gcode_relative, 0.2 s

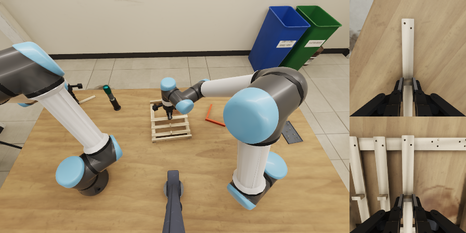R 424 15 47, -1 1 -100, 100 9 -1, 17. L 577 663 33, 0 -1 -100, -85 -52 1, 17. Camera -91 -2 850, 53 -2 -85, -3 -100 0

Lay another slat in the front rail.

T1 G91 G1 X-1.0 Y0.1 Z-1.8 A0.0 B0.0 C0.0 S0.0
T2 G91 G1 X0.0 Y0.0 Z0.0 A0.0 B0.0 C0.0 S0.0
